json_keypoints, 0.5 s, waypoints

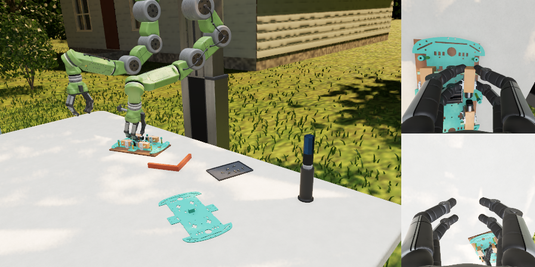R 523 -201 140, -1 0 -100, -100 0 1, 42, tips 18 -29 147, 18 29 146, -18 28 147, -18 -28 147. L 404 72 41, -5 -27 -96, -91 -38 15, 11, tips 18 16 145, 18 -11 146, -18 -14 146, -18 18 146. Base. Camera 1167 1359 550, -64 -70 -33, -73 69 -5
{"right": {"points": [523.9, -201.7, 259.7, 553.8, -201.5, 139.4, 492.1, -201.3, 139.9], "thumb": [18.4, -29.0, 146.8], "index": [18.4, 28.7, 146.3], "middle": [-18.4, 28.5, 146.6], "ring": [-18.4, -28.4, 146.6]}, "left": {"points": [410.6, 103.5, 156.8, 390.1, 65.7, 43.6, 418.4, 77.5, 38.8], "thumb": [18.1, 16.4, 144.8], "index": [18.4, -10.6, 145.5], "middle": [-18.4, -14.4, 145.6], "ring": [-18.4, 18.0, 146.0]}, "base": [0.0, 0.0, 0.000]}

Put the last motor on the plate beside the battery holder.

{"right": {"points": [524.0, -201.4, 259.8, 554.2, -201.3, 139.5, 491.8, -201.1, 140.0], "thumb": [18.4, -29.9, 146.6], "index": [18.4, 29.1, 146.3], "middle": [-18.4, 28.8, 146.7], "ring": [-18.4, -28.7, 146.6]}, "left": {"points": [389.4, 98.6, 155.4, 389.0, 68.5, 38.8, 407.4, 76.3, 38.5], "thumb": [18.1, 10.3, 142.8], "index": [18.4, 2.6, 139.5], "middle": [-18.4, -0.2, 139.5], "ring": [-18.4, 0.3, 140.1]}, "base": [0.1, -0.1, 0.000]}
